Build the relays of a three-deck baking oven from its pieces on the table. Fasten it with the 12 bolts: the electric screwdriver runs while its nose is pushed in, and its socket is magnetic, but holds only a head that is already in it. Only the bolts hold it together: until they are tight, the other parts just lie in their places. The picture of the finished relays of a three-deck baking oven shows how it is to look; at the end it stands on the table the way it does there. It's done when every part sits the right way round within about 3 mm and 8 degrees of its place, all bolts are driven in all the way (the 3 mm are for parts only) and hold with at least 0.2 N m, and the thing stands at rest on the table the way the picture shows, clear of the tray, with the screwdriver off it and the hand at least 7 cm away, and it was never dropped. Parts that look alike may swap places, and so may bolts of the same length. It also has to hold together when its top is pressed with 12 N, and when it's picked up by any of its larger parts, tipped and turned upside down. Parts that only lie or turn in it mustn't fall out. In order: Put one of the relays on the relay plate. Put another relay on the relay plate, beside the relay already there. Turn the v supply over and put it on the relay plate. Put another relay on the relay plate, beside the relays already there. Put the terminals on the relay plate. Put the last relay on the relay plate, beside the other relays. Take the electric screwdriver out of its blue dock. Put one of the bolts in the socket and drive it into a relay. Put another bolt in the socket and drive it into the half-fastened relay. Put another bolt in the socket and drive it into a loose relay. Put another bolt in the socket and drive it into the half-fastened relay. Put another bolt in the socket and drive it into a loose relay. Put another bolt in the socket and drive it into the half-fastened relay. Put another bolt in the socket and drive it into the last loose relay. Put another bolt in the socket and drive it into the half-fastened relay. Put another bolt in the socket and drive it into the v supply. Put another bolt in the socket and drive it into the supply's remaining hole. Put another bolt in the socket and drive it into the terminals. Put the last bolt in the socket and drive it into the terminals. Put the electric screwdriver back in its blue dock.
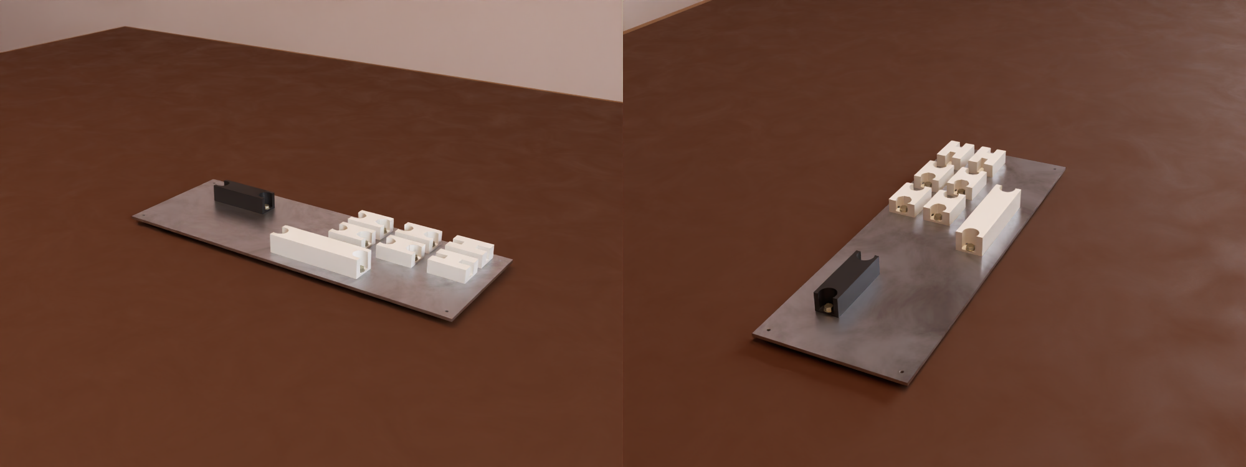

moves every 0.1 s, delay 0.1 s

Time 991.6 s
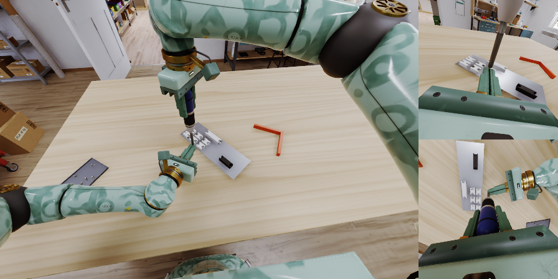C551 R481569332501600500453500412033e550518312 L481611332534520592594500465002e394579269

R500499500500519500500
R501499499500523500500
R501499499501525500500
R501499499500525500500
R501500500500525500500
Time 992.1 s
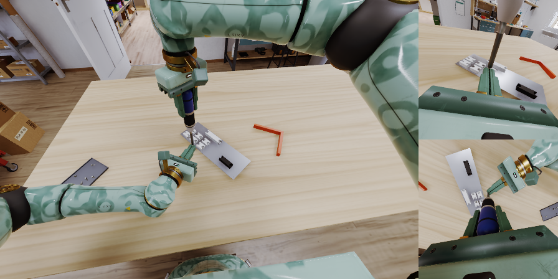C551 R481569332500600500423500437033e551514311 L481611332534520592594500465001e394579269

R500499500500526500500
R500499500500526499500
R501498499501525499500
R501499499501524500500
R502498500500524500500
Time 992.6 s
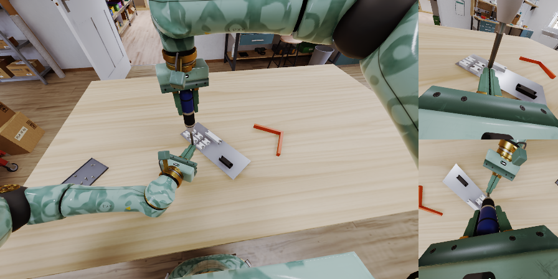C551 R481569333500600500403500475033e550510309 L481611332534520592594500465001e394579269

R501498500500522499500
R500498499501518499500
R500498499501512499500
hold
R501497499500502500500
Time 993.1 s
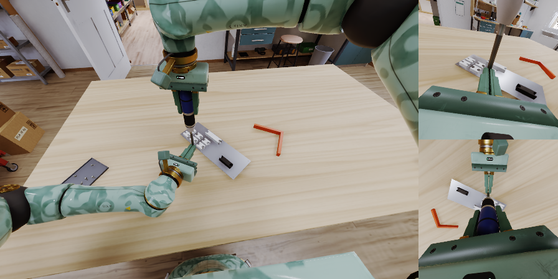C551 R481569333500600500401500512033e549506308 L481610332535520592594500465002e394579269

hold
hold
hold
hold
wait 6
L500500499500500500514
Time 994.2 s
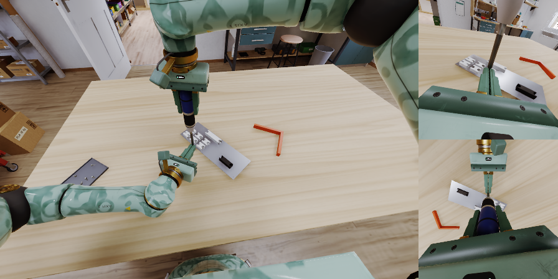C551 R481569332499600500401499512033e549506308 L481610332535520592594500465001e394579269

L500500499500500500512
hold
L500499500
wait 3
R500497499
R500495500
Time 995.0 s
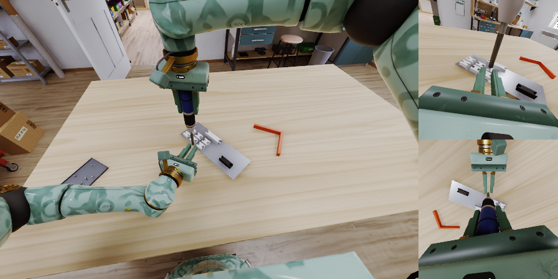C551 R481569332500600500401500512033e549506308 L481611332534520592594500465013e394579269

R501492504
R502491508
R504493509
R504496508
R503498504
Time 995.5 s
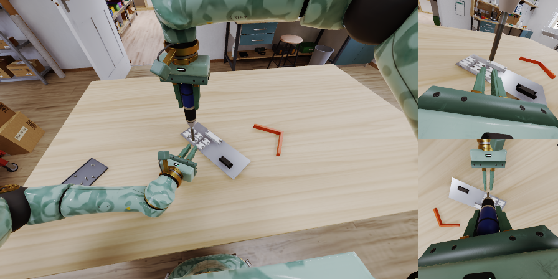C551 R482566335500600500401500512033e549505308 L481611332535520592594500465013e394579269

hold
hold
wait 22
L499499498
L498499497
R500498500 L496498494499500500500
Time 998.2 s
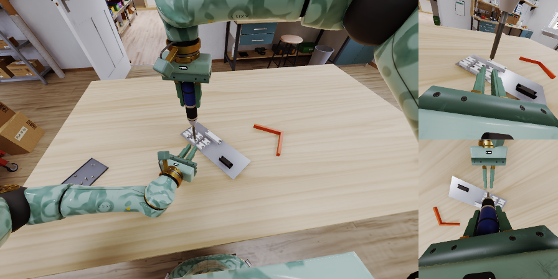C551 R483566337500600500401500513033e549506308 L480610332535520592594500465013e393579269

R500497500500498500500 L492498490498499501503e493496497
R500498500500494500500 L484498488496497502500
R501500502500488500500 L473500487493494502495
R502503504500479500500 L463502485488491503500
R502506506501471500500 L456504485485489504500
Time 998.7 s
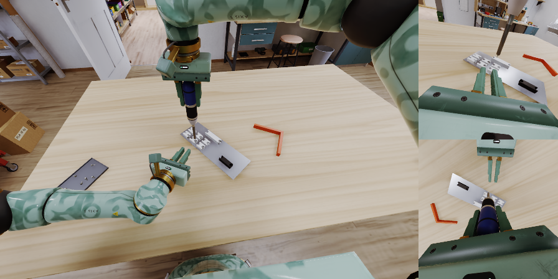C551 R483566337500600500400500503033e549507308 L473610327530527592595500469011e388577265

R502510508501464500500 L450506485482487505500e475481484
R502513509500459500500 L447506485479486504500
R502515509500457500500 L445505485478485503500
R502516508500459500500 L445505485478485502500
R503517507500464500500 L445505484477484501500
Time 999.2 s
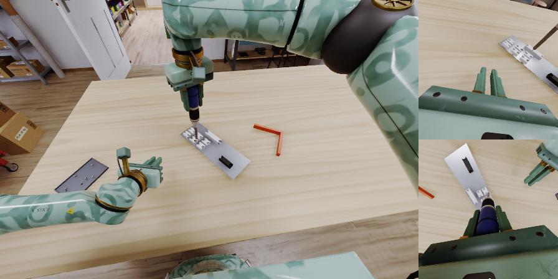C551 R484573342500600500425500434033e550521313 L444613318505561579600499495011e372564253

R503516506500472500500 L444505484477484500500
R502513504501482500500 L445504484477484499500
R501508502501490500500 L446503484477484497500
R500504500500495500500 L447503483478484496500
R500501500 L448503482478485494500
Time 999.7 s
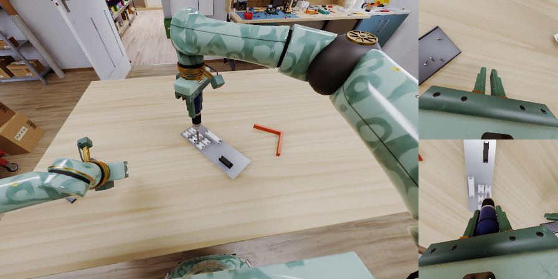C551 R485581345500600501455501410033e551528314 L415616309489588546597500523011e363550241

L448504482478485493500
L449505483479485492500
L449504485482486492500
L451504486485489493500
L455506487489492495500
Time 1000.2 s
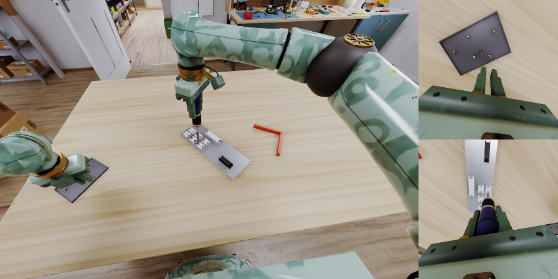C551 R485582345500600501456500410033e550529314 L388619300495599510588499547011e360544232

L463507489493494497500
L474507493496496498500
L484506495
L491504497
L496501498
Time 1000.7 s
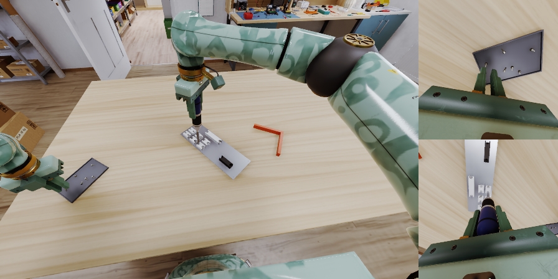C551 R485581345500600501456500410033e551529314 L373622296501600499584500554011e360544229

hold
L500499500
hold
hold
hold
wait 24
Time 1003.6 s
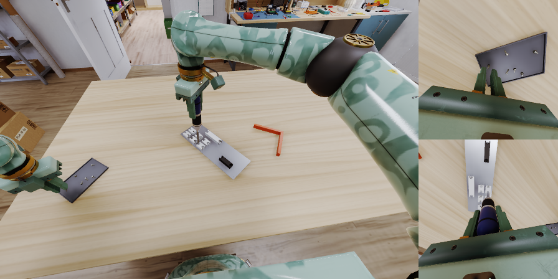C551 R485581345500600501456500410033e550529314 L372622296500600500584500554011e360544229

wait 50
L499500500
L498501502
L496503505
L495505506
L497507504
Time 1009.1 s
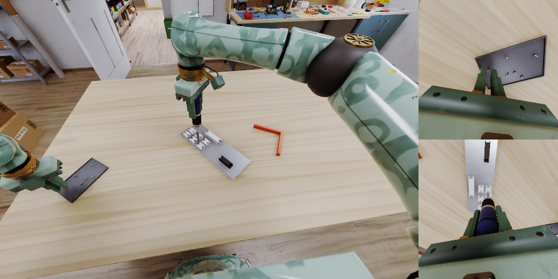C551 R485581345500600501456501410033e550529314 L371624298500600500584500554011e360545231

L499508502
L500507500
L499504500
hold
L500500500
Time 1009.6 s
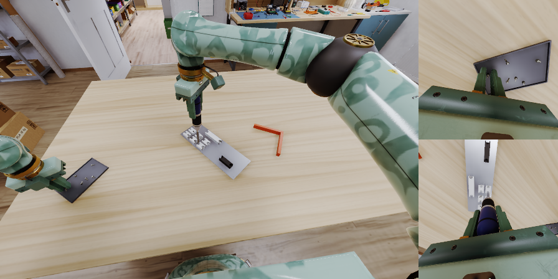C551 R485581345500600501456501410033e550529314 L370627299500600500584500554011e360546232

L501500499500500500489
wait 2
L500499500
hold
L501498500
hold
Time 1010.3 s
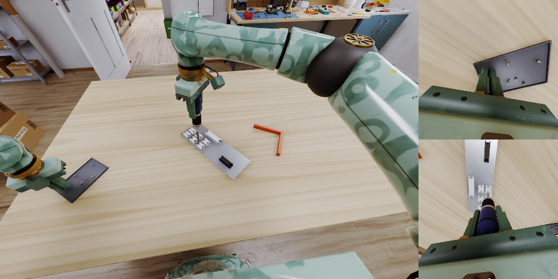C551 R485581345500600501456500410033e550529314 L370627299500600499584500554006e360546232

L502497501
L504498503500499500500
L504499504e501498505
L503501503
L501501501
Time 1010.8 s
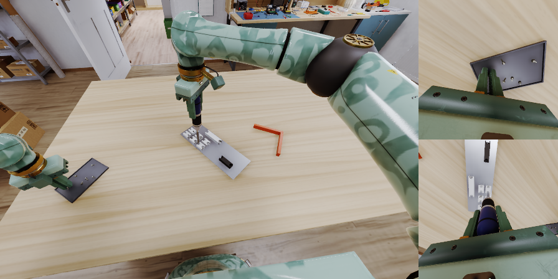C551 R485582345500600501456501410033e550529314 L372627301500600499584500555006e361546234

L500501500500500500514
L500500500501500500505
hold
hold
hold
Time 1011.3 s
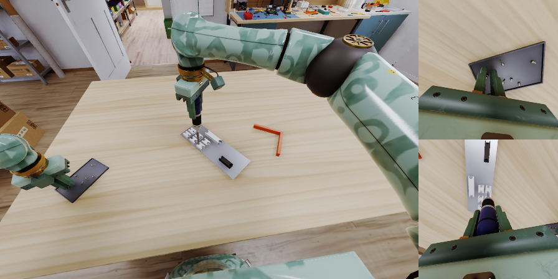C551 R485582345500600501456501410033e550529314 L372628301500600500584500555011e361546234

L501499498
L502498496
L503498493
L505498490
L505498491
L503499494
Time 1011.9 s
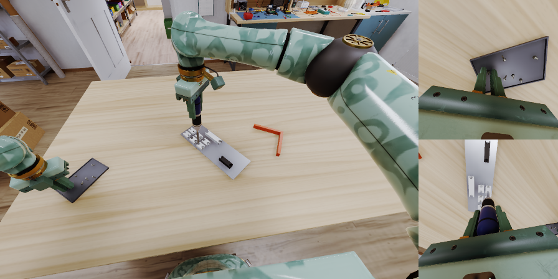C551 R485582345500600501456500410033e550529314 L373627298500600500584500555011e360545231

L502500497
hold
hold
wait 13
L500500499500499500500
R501500500 L500500499500497500500
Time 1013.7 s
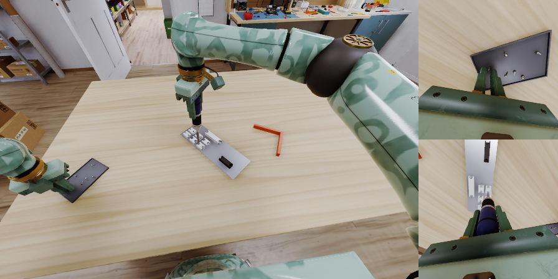C551 R485582345500600501456500410033e550529314 L374627297500600500584500555011e360545231

R501502500 L501501499500496500500
R501503500
R500503500 L500500500500499500489
R500504500
R500504500
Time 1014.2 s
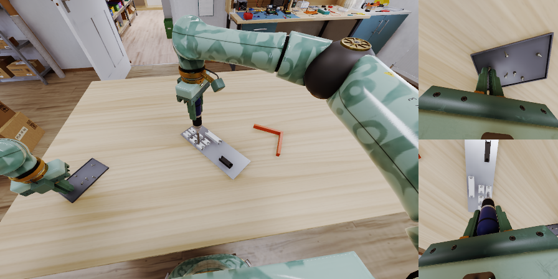C551 R485584346500600501456501410033e550530314 L374628297500600500581500558002e360545231

hold
R500500499
hold
L501498499
R501499499 L502496500
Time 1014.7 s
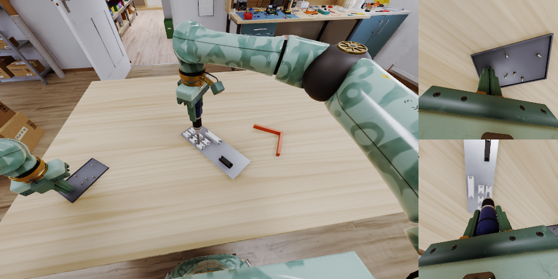C551 R485585346500600501456500410033e550531314 L374628297500600500581500558002e360545231

L505493501501501501500
R500499499 L512490504502502502500
R500499499 L519487506503503502500
R500500500 L528486509504505503500
R501500500 L536486511505507503500
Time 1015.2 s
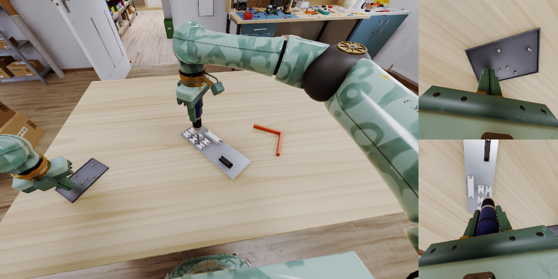C551 R485586346500600500456500410033e550531314 L380623299497600504583500556002e360545233

L543487513507508504500
L547489516508509504500
L549493518509509504500e508506529
R500499500 L549497518509509504500
L549498517510510504500
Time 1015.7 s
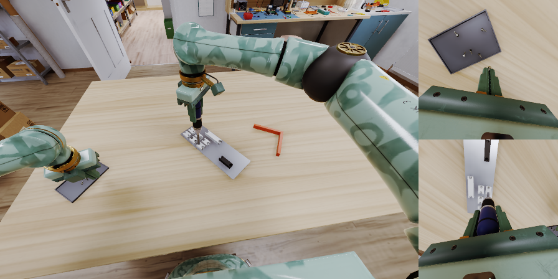C551 R485586346500600500456500410033e550532314 L404618308491598518591500542002e364548246

L549498517510510503500
L549497517510509503500
L551497518510509503500
L551497517511510502500
L550498516511510502500
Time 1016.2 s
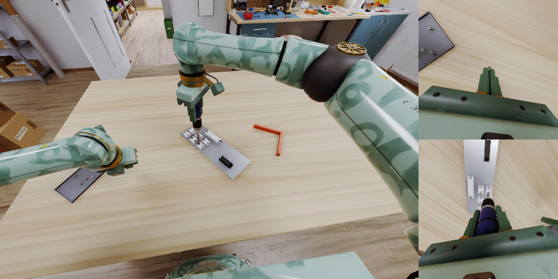C551 R485586346500600500456500410033e550532314 L430617318490592537597501526002e375555264

L550498515511510502500
L551499514511510501500
L551498513511510501500e532512526
L551498514511510501500
L552499515510510500500
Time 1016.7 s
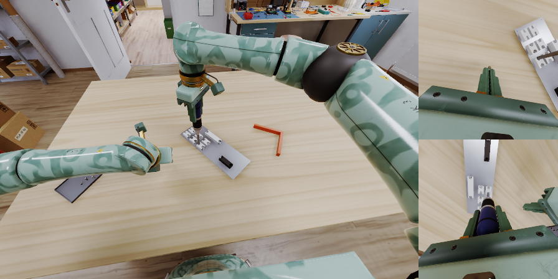C551 R485586346500600500456500410033e550532314 L455616325495584554600500509002e389561276

L552501515510509499500
L551501515509508499500
R501498499501500499500 L549502515508507499500
L544504514506506500500
L537506511504504500500
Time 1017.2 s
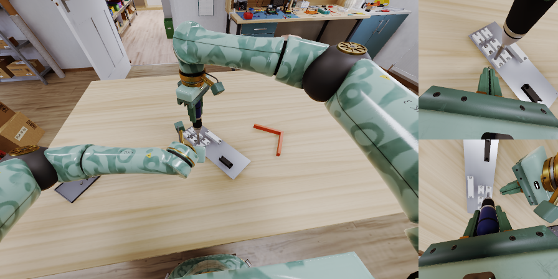C551 R485586345500600500456501410033e550531314 L485617335505573568600500493002e413568287

L528506509
L518505506501501499500
L509504503
L504503500
hold
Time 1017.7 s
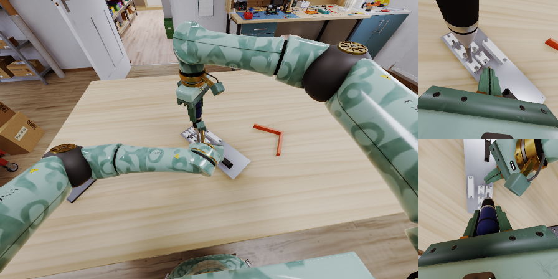C551 R485586345500600500456500410033e551531314 L496620339507571570599500490002e422570289

hold
hold
hold
hold
hold
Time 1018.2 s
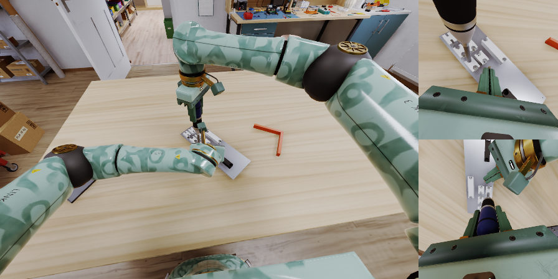C551 R485586345500600500456501410033e551531314 L496620338507571570599500490002e422570289

hold
hold
hold
hold
hold
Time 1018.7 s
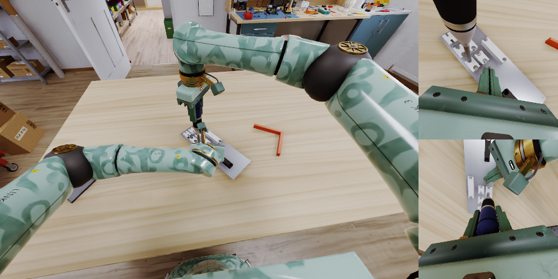C551 R485586345500600500456501410033e551531314 L496620338507571570599500490002e422570289

hold
hold
hold
hold
hold
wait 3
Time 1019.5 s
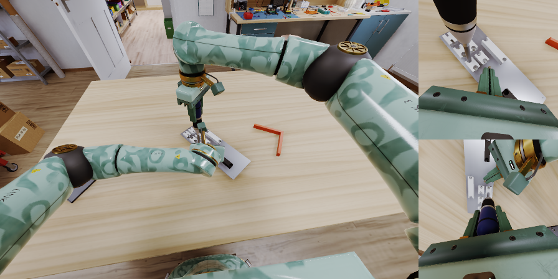C551 R485586345500600500456501410033e551531314 L496620338507571570599500490002e422570289

hold
hold
hold
hold
hold
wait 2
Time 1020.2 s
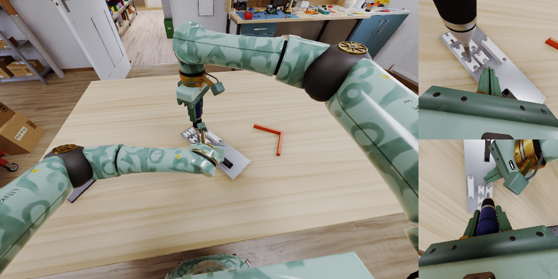C551 R485586345500600500456501410033e551531314 L496620338507571570599500490002e422570289

hold
hold
hold
hold
hold
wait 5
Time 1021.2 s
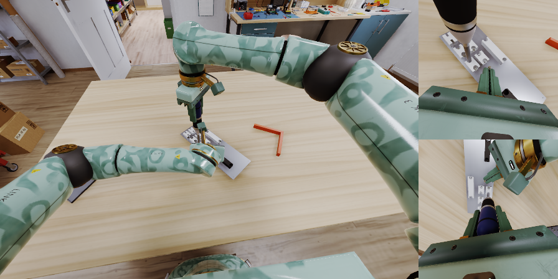C551 R485586345500600500456501410033e550531314 L496620338507571570599500490002e422570289

hold
hold
hold
hold
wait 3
L500500500
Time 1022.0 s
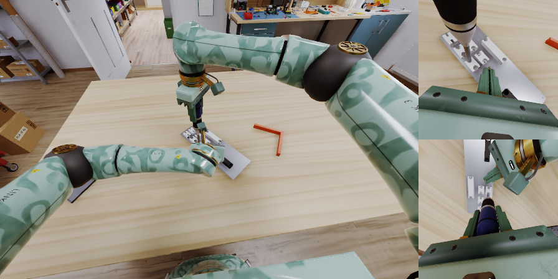C551 R485586345500600500456501410033e550531314 L496620338507571570599500490002e422570289

L500503501
L500506501
R500500500 L500507501
R500502499 L501507500
R500503499 L501505500
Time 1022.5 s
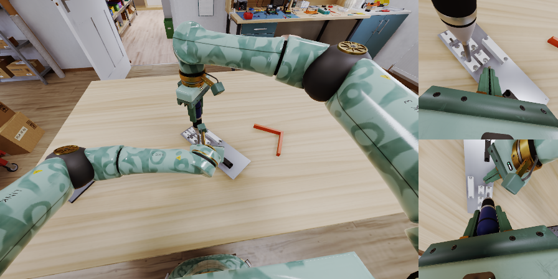C551 R485586346500600500456501410033e550531314 L496622339507571570600500490002e422571289

R500503499 L500504500
R500505499 L500504500
R500505499 L500503499
R501505499 L500502499
R501505500
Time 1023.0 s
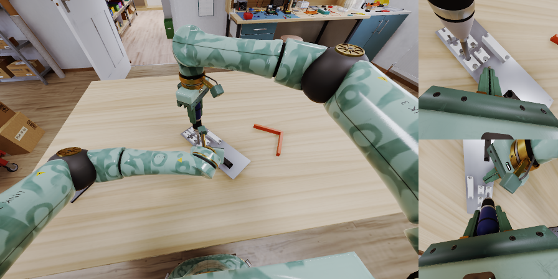C551 R485587346501600501456501410033e550532314 L496624340507570571600500490002e422572288

hold
R500504500
hold
R500504500
hold
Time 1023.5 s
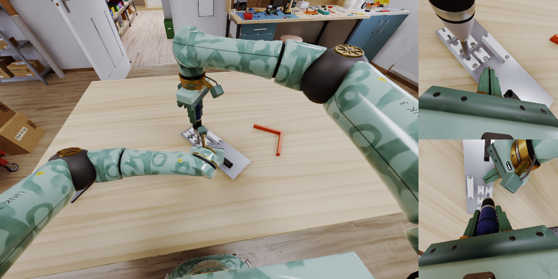C551 R485588346501600501456501410033e550532314 L496624340507570571599500490002e422572289

hold
R500504500
R501505500
hold
R501505499
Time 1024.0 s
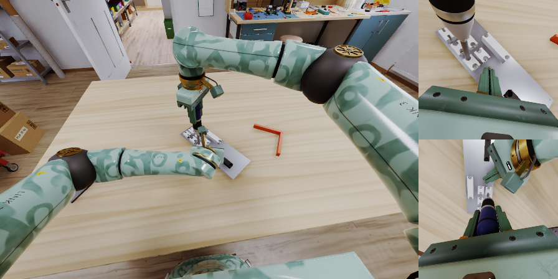C551 R485588346501600501456501410033e550533314 L496624340507570571599500490002e422572289

hold
R500505500
hold
hold
R500505500
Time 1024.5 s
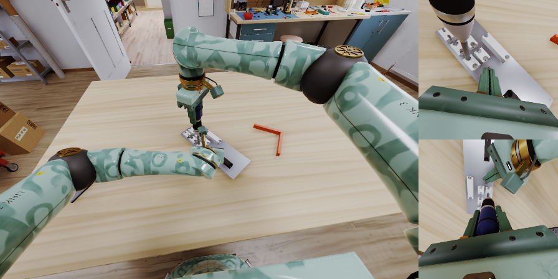C551 R485588346501600501456501410033e550533314 L496624340507570571599500490002e422572289

hold
hold
hold
R500504500
hold
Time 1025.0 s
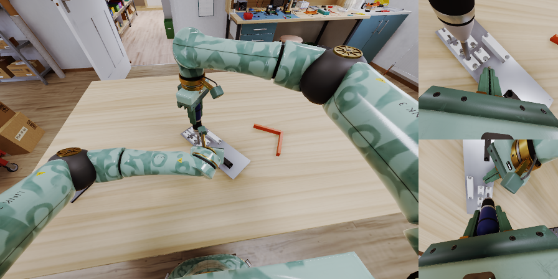C551 R485588346501600501456501410033e550533314 L496624340507570571599500490002e422572289

hold
hold
hold
hold
hold
